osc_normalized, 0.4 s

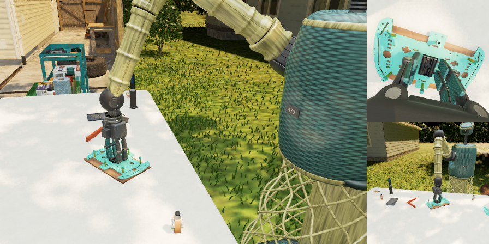R 718 -320 37, -1 0 -100, -56 83 1, 45. Base. Camera 750 661 599, -27 -88 -40, -96 28 3

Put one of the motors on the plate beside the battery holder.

[0.002, -0.004, 0.177, 0.000, 0.000, 0.000, 0.19, 0.000, 0.000, 0.000]
